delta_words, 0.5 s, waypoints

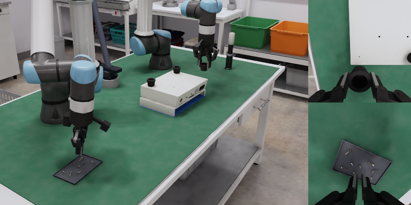R -246 618 955, -13 99 1, -8 0 -100, 8. L 251 524 1573, 0 100 1, -80 0 60, 40. Camera 704, 0 43 90, 100 -1 0

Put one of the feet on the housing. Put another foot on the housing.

R right 0 tipaway 0 open 1 L left 17 down 5 near 25 tipnear 1 close 10
